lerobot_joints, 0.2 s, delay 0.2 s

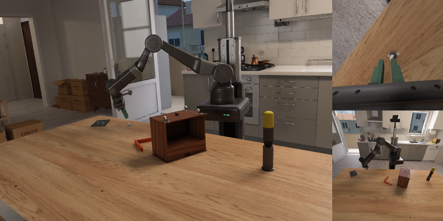R joints 61 69 56 -15 72 3, 244 -586 70, -33 12 -94, 81 55 -22, 14. Torso joints 495. Base. Camera 1688 466 503, -86 -45 -23, -45 89 -7
{"j1.pos": 61.5, "j2.pos": 69.3, "j3.pos": 55.5, "j4.pos": -14.6, "j5.pos": 71.9, "j6.pos": 2.6, "grip.pos": 13, "t1.pos": 495.0, "forward.pos": 0.0, "left.pos": 0.0, "turn_left.pos": 0.0}

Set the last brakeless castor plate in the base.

{"j1.pos": 64.0, "j2.pos": 66.1, "j3.pos": 59.9, "j4.pos": -8.2, "j5.pos": 63.2, "j6.pos": 12.2, "grip.pos": 13, "t1.pos": 495.0, "forward.pos": 0.0, "left.pos": 0.0, "turn_left.pos": 0.0}
